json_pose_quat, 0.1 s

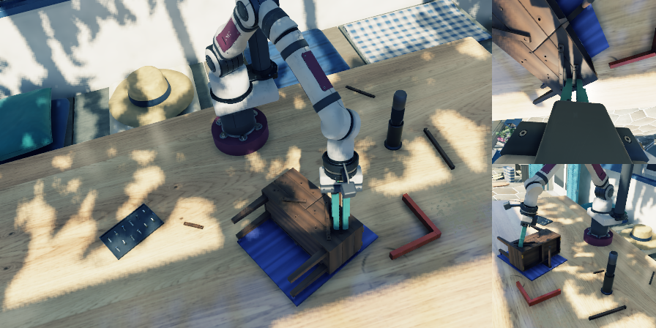R 475 129 132, 23 -7 -97, 29 96 0, 7. Camera 971 -83 947, -67 5 -74, 24 96 -14
{"arm": {"position": [0.475, 0.129, 0.132], "rotation": [0.122, 0.148, 0.981, -0.019], "gripper": 0.007}}

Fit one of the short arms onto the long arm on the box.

{"arm": {"position": [0.475, 0.129, 0.131], "rotation": [0.120, 0.148, 0.982, -0.019], "gripper": 0.000}}
